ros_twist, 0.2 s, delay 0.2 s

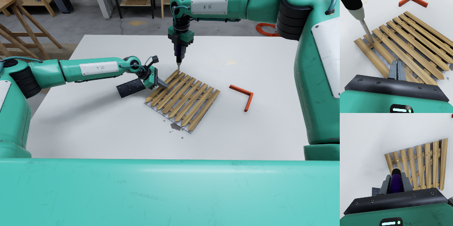R 725 -42 177, 0 -1 -100, -64 -77 0, 29. L 630 31 52, 6 -70 -71, -100 -4 -5, 2. Base. Camera 125 1 600, 52 0 -86, 1 -100 0

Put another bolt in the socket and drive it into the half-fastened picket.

right_twist: {linear: {x: 0.000, y: 0.000, z: 0.000}, angular: {x: 0.00, y: 0.00, z: 0.00}}
right_gripper: {position: 0.000}
left_twist: {linear: {x: -0.003, y: -0.001, z: -0.009}, angular: {x: 0.00, y: 0.02, z: -0.01}}
left_gripper: {position: 0.000}
cmd_vel: {linear: {x: 0.000, y: 0.000}, angular: {z: 0.00}}
